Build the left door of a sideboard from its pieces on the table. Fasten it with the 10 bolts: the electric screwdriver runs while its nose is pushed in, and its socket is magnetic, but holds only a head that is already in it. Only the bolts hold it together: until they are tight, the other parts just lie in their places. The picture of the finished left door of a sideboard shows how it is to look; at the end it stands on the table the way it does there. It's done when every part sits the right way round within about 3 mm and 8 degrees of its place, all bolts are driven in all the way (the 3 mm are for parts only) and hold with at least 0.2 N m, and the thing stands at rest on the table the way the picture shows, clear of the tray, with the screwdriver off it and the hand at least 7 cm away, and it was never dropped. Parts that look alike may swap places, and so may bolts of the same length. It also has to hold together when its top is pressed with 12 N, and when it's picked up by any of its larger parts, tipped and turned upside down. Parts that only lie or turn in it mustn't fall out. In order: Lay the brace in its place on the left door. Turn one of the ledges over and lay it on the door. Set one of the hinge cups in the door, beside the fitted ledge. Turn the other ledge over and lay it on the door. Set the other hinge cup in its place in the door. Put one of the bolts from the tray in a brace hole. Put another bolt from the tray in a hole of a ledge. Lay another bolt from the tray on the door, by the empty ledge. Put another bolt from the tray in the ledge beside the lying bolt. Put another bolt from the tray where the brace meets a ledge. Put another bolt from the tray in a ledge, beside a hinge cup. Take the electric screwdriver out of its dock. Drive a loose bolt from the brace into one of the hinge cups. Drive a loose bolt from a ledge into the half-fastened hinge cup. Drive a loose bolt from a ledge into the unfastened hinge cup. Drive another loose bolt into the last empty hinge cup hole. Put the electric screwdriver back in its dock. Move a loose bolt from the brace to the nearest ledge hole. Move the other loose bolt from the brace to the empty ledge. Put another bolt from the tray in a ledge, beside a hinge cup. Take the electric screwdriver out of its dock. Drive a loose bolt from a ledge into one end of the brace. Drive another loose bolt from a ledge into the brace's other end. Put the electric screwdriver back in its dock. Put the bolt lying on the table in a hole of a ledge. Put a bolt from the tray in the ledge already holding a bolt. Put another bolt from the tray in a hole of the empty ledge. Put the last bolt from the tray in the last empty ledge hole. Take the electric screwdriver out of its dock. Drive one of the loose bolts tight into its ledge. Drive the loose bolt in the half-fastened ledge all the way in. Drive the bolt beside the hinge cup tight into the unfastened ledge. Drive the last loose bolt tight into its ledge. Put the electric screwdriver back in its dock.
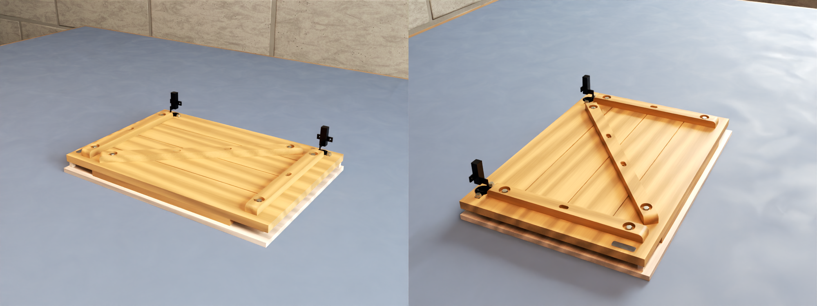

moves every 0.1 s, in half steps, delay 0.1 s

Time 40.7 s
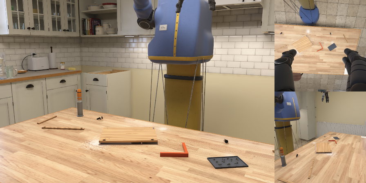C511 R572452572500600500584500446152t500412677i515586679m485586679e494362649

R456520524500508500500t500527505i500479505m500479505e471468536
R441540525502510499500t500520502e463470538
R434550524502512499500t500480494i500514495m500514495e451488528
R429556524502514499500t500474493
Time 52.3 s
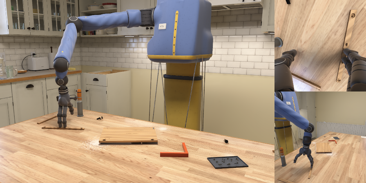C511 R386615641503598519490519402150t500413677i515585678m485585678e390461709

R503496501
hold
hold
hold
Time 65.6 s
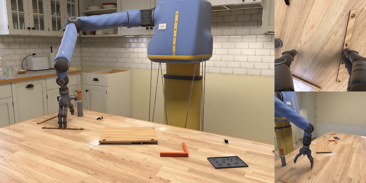C511 R387616641502598519489519402150t500413677i515586678m485586678e390462709

R504502494
R503500492
R502502490
R504504489i500501500m500501500
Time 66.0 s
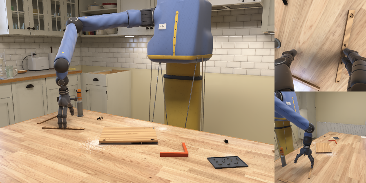C511 R387616640502598518488518402149t500413677i515585678m485585678e391462709

R504504489
R503504492
R502502495
R502502495m500499501
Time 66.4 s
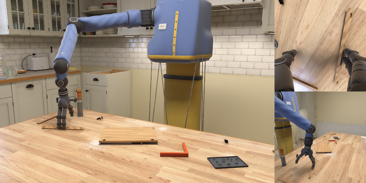C511 R387617637502598518488518402151t500413677i515587678m485587678e392464706

R503502492
R502500490
R501500493
hold
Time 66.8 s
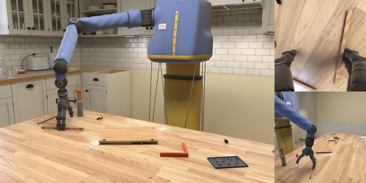C511 R386618635502598518489518402151t500413677i515586678m485586678e393465704

hold
Rm500500499
hold
R503498501
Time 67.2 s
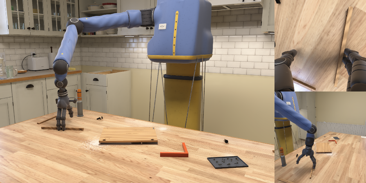C511 R386618635502598518489518402150t500413677i515586678m485585678e393465704

hold
R503494501
R504486503
R507476505
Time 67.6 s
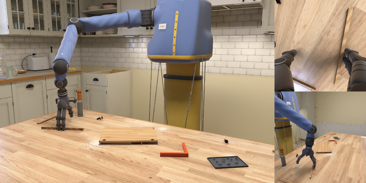C511 R386618635502598518489518402150t500413677i515586678m485585678e393465704

R520474517
R530478530502500499500
R536484538e492490520
R535490536
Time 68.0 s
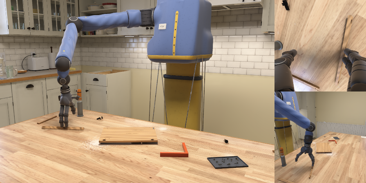C511 R391613639502598519489519402150t500413677i515586678m485585678e391462708

R526494530
R518498523
R510496511
hold
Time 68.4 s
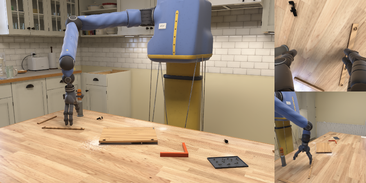C511 R396613645502598519489519402150t500413677i515586678m485585678e389460713

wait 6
R503498501
hold
hold
hold
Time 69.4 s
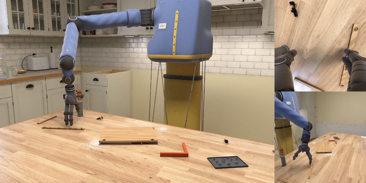C511 R396613645503598519489519403150t500413677i515586678m485585678e389460713

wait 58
R499496498
R488494493
R476494487
R464492480
R464496480
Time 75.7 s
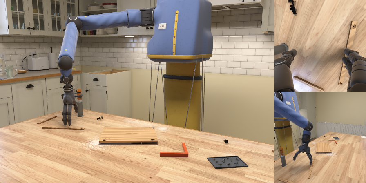C511 R392613644503598519489519403150t500413677i515586678m485585678e389460712

R478508486
R492514493499498503500
R499506498
hold
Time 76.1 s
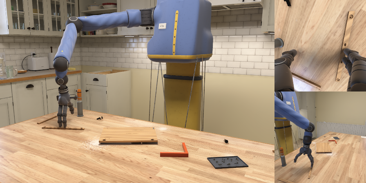C511 R387614640503598519489520403150t500413677i515586678m485585678e390462709

hold
hold
hold
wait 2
R503500501
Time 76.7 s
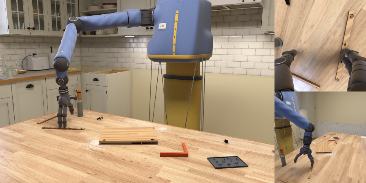C511 R386615640502598519489519402150t500413677i515586678m485585678e390462709

hold
R504502503
R504502503
R504502503e504504489
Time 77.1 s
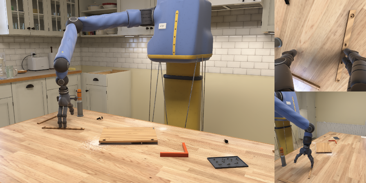C511 R387616641502598519489519402150t500413677i515586678m485585678e391463709

R503502501
R503496501
Rm500500501
R502496499i500499500
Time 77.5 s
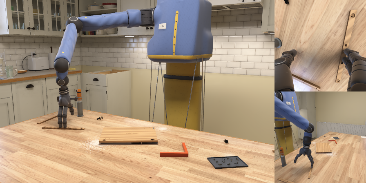C511 R387616641502598519489519402150t500413677i515586678m485585678e390462709

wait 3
Rm500500499
hold
Rm500501499
R504500500
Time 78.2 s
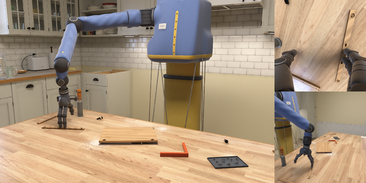C511 R387616640502598519489519402150t500413677i515585678m485585678e391462709

R505502497
R505502496
R504502494i500501500
R503502492m500500501
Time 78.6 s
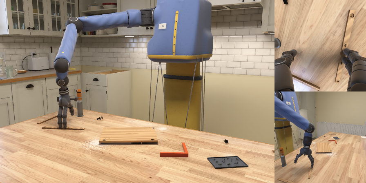C511 R387616640502598518489518402149t500413677i515585678m485585678e391462708

R501502493
R501504493
R501504493
R503504492
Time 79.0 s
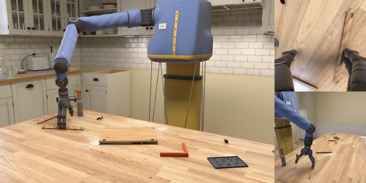C511 R386617637502598518489518402151t500413677i515587678m485587678e391463707

R504502494i500499501
R502502495m500498500
R501500493
R503498492i500499500
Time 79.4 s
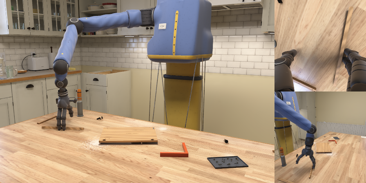C511 R386618636502598519489519402150t500413677i515586678m485585678e393464704

hold
Rm500501500
hold
hold
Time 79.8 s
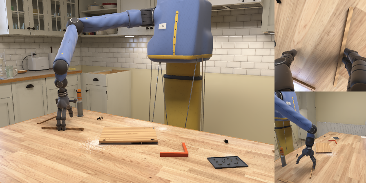C511 R386618635502598518489519402150t500413677i515585678m485586678e393465704

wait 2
R503496501i500501499
R504486503
R508474507502502499500i500501500
R519474520
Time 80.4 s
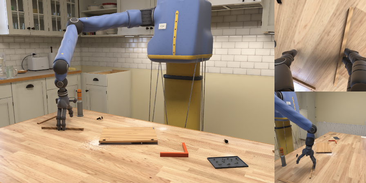C511 R386617635502598519489519402150t500413677i515585678m485586678e393464704

R529480532500500500500
R536486538i500499500
R535490536
R531492532
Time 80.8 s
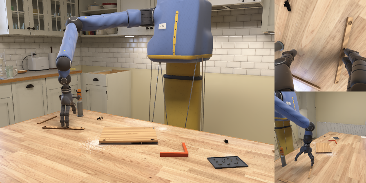C511 R391614640502598519489519402151t500413677i515586678m485586678e390462710

R522494523
hold
hold
R503498501
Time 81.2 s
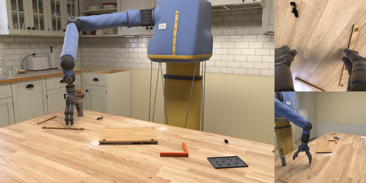C511 R396613646502598519489519402150t500413677i515585678m485586678e388461715

hold
R503496501
hold
hold
hold
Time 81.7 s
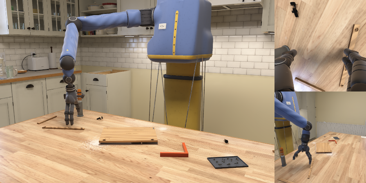C511 R396613646502598519489519402150t500413677i515585678m485586678e388461715

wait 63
R495496498
R483494493e505498487
R469492486500502500500
R459492480
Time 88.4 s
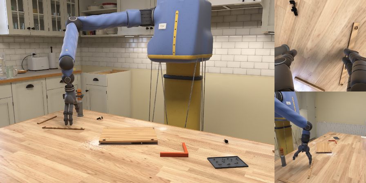C511 R394613645502598519489519402150t500413677i515585678m485586678e389461714

R466502485
R483512493
R497512499
hold
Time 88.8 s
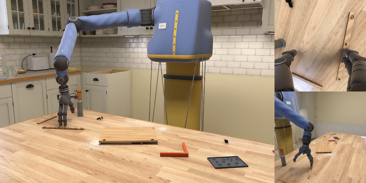C511 R387614642503598519488519403150t500413677i515585678m485586678e390462711

R503496501
hold
hold
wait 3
R503500501
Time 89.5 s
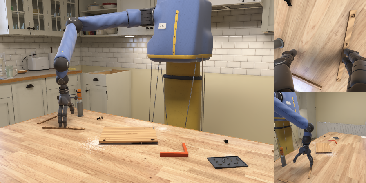C511 R387615642503598519488519403150t500413677i515585678m485586678e390462711

R503502501
R504502498
R504502498
R503502501
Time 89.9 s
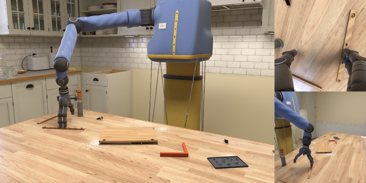C511 R387616641503598519488519403150t500413677i515585678m485586678e390463711

R503502501
R503496501
hold
hold
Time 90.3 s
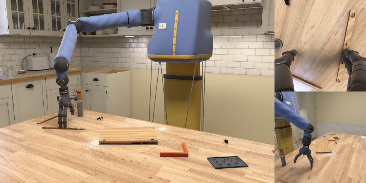C511 R387616641503598518488519402150t500413677i515585678m485586678e390463711

hold
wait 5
R503498501m500499500
R504500498
R502502495
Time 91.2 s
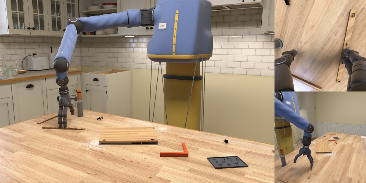C511 R387616641503598519488519403150t500413677i515585678m485586678e390463711

R500502491
R502502490
R502502490m500502499
R500504491i500501500
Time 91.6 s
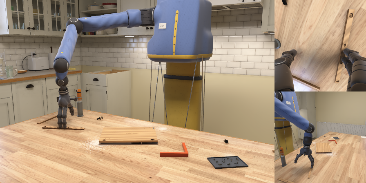C511 R387616639503598518488518402149t500413677i515585678m485584678e391464709

R501504493m500502500
R501504493i500500501
R501502493m500499501
R503502492
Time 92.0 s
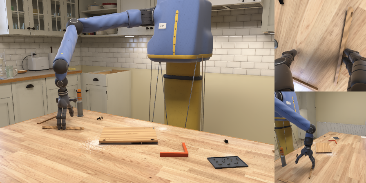C511 R386617637503598518488518402152t500413677i515587677m485588677e392465707

R503502492i500498501m500498501
R501500493
Ri500499500m500499500
hold
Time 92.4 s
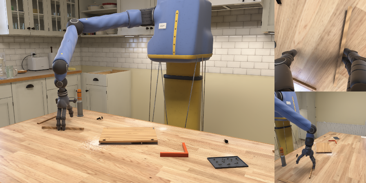C511 R386618635503598518488518402150t500413677i515585679m485586678e393466705

Ri500501499
hold
Ri500502499
R504500503
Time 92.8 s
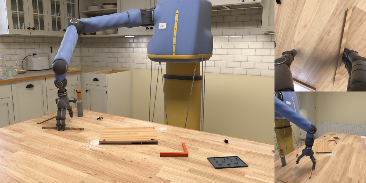C511 R386618635503598518488518402149t500413677i515584678m485585678e393466705

R504498503
R502486504i500502499
R506474508
R519474520i500501500
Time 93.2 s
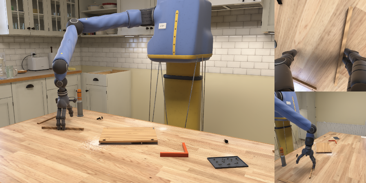C511 R386617636503598518488519402150t500413677i515586678m485586678e392466705

R531480532i500500501
R539486534i500499501e491492522
R538488533
R533492526i500499500
